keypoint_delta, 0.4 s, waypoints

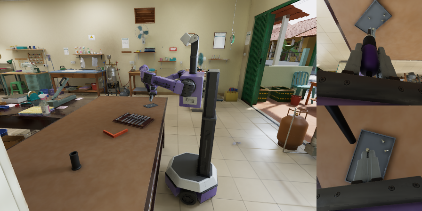R -91 514 1679, -25 80 -55, -91 1 42, 2. L -108 341 1584, 13 91 40, -93 -2 36, 30. Base. Camera 581, 0 33 95, 100 0 0

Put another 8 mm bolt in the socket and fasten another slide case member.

R496502505508493490515493482 L502508506527499491470498513 B500500500
